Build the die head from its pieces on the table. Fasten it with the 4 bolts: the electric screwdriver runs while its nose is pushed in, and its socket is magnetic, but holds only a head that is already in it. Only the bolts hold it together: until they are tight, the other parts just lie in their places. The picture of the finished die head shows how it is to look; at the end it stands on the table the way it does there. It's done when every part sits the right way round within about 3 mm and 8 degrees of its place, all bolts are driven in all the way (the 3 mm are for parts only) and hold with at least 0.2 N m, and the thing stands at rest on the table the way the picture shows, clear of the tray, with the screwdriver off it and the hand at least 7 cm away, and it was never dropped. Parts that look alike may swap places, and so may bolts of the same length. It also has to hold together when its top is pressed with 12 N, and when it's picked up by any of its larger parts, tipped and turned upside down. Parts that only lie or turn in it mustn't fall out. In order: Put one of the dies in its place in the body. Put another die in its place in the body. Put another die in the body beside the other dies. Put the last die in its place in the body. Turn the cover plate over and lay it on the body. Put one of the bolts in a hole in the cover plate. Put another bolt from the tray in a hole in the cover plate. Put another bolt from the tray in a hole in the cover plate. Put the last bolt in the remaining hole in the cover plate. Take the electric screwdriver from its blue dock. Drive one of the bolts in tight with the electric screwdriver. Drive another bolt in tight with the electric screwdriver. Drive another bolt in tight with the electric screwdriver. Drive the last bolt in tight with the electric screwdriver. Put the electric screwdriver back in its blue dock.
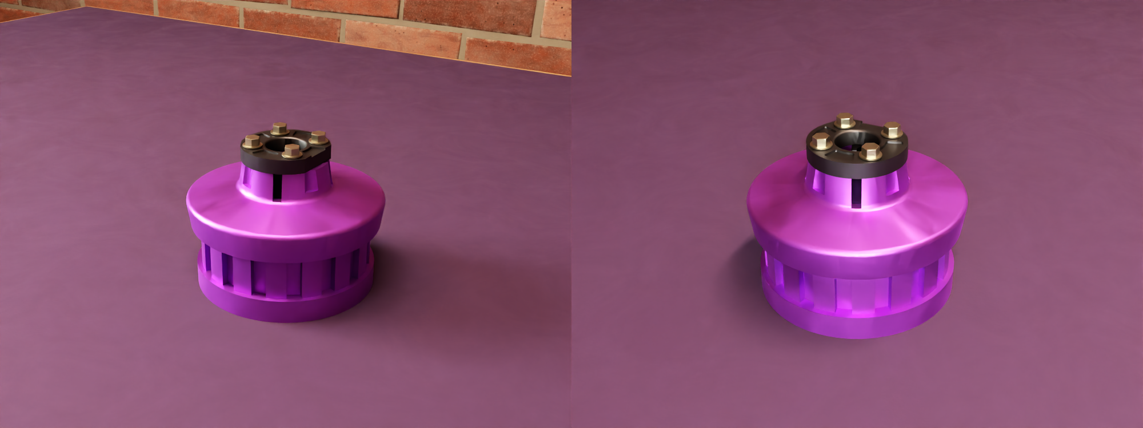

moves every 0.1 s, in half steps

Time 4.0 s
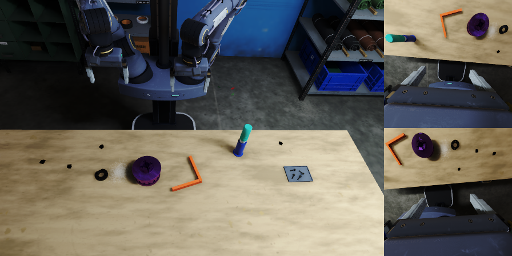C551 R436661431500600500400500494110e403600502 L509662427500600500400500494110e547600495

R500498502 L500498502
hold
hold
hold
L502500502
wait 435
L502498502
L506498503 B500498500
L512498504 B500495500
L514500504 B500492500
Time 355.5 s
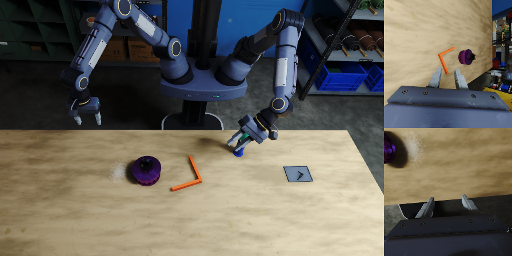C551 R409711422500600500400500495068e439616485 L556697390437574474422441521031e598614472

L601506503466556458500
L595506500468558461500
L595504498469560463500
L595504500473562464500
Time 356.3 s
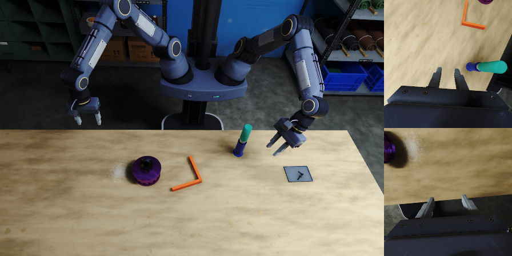C551 R409711422500600500400500495068e439616485 L596701389464592485461500592031e608618470

L605536502485570467500e520532475
L603544501488570470500
L603550503490572470500
L599552501492572472500
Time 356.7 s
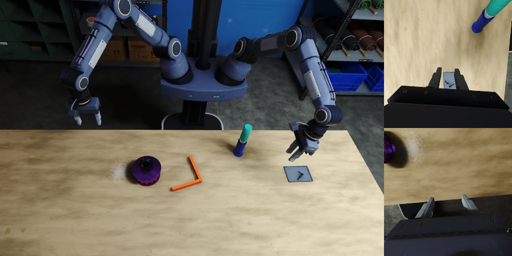C551 R409711422500600500400500495068e439616485 L617710389478597492512511599031e613625466

L599552499494572473500
L595552498498572475500
L591552502502570476500
L576554504503558480500
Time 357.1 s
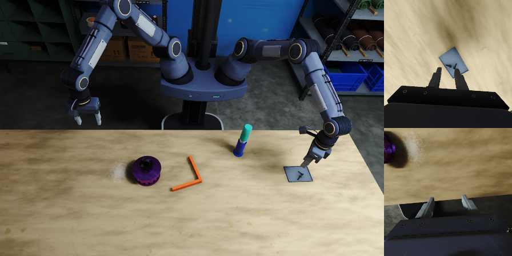C551 R410711422500600500400500495068e439616485 L637721389493600498560506580031e619635461

L560558503502546484500
L538558502502530490500
L520552501501518494500
L508538501
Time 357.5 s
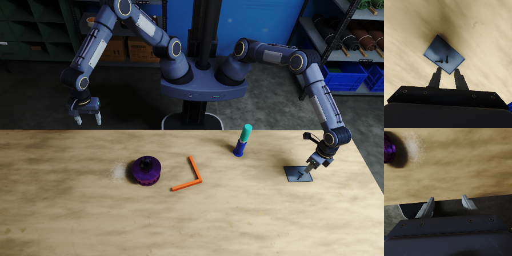C551 R410711422500600500400500495068e439616485 L645733389500600501578499562031e622644457

L504526503
hold
L500504502
hold
hold
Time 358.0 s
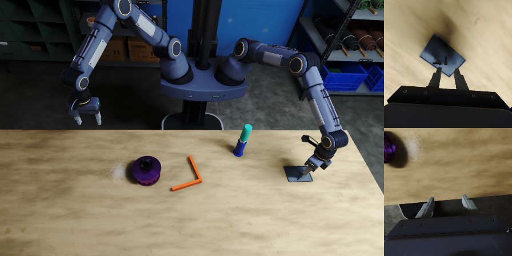C551 R409711422500600500400500495068e439616485 L646737389501600500578499562031e622646456

hold
hold
hold
hold
hold
hold
L500498502
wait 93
L500498502500500500475
L500502500
L501508496
L503516494
L503522492500498500500
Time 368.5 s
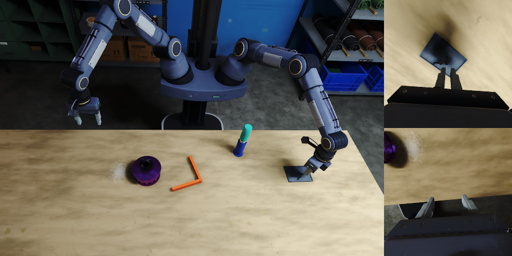C551 R409711422500600500400500495068e439616485 L646738388501600500578499562004e622648455

L501524492
L499524494
L501520496
L502514500500500500515
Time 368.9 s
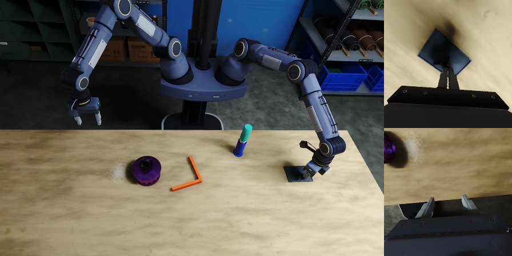C551 R409711422500600500400500495068e439616485 L646743386501600501578499563003e622652454

L502510502
L502506502
hold
hold
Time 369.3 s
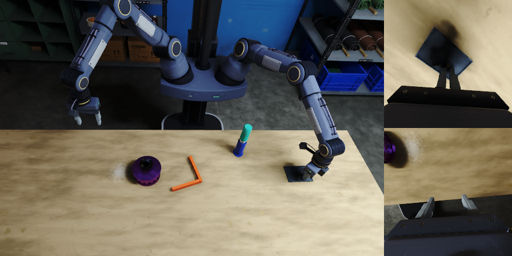C551 R409711422500600500400500495068e439616485 L647745387501600501578498563013e622654453

hold
L494498497498500502500
hold
hold
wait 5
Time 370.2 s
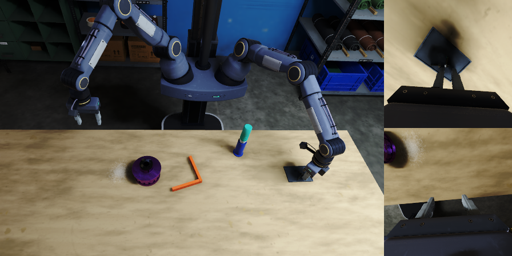C551 R410711422500600500400500495068e439616485 L647745387501600501578499563017e622653453

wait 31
L494498497498500500497
hold
hold
hold
